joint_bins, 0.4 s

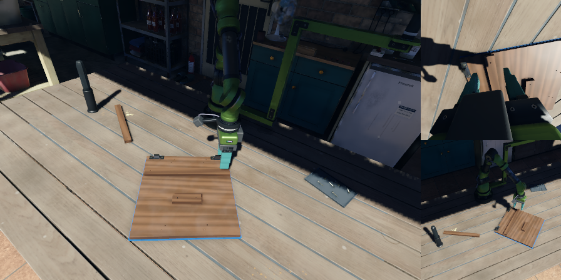R joints -8 18 27 120 -25 52 -100, 295 186 85, 0 0 -100, 78 62 0, 54. Camera 792 431 593, -67 -40 -62, -57 82 8

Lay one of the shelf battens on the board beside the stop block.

157 124 121 112 130 149 78 147
